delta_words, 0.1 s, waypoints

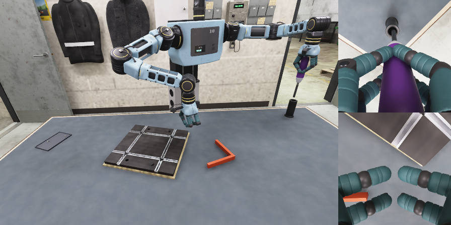R 77 461 735, 4 100 3, -34 -2 94, 6, tips 19 -11 109, 19 11 109, -19 11 109, -19 -11 109. L 692 270 937, 0 100 6, -65 -4 76, 0, tips 21 5 128, 19 -9 129, -19 -9 130, -19 14 131. Base. Camera 548, -2 46 89, 100 5 0

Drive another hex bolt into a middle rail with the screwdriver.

R left 1 tipaway 0t500500500i500499500m500499500r500501499 L right 2 down 7 near 1 tipaway 0t498492496i500518491m500520489r500476488 B500501500
